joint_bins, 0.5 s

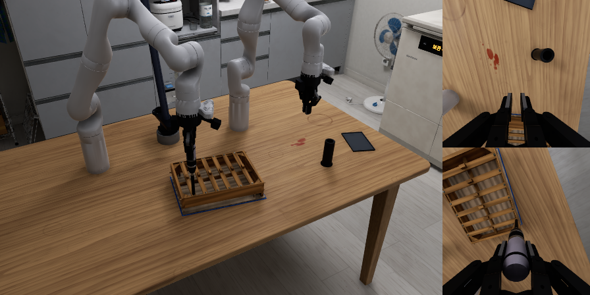R joints 44 27 25 83 -11 72 42, 484 -101 252, -1 -1 -100, 87 -50 0, 31. L joints -5 11 14 109 -3 60 -63, 400 430 231, 0 0 -100, 99 -12 0, 14. Camera 1466 -515 955, -74 39 -55, 48 88 -1

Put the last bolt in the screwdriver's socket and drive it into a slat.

129 128 127 133 128 123 128 64 128 128 128 128 128 128 128 42
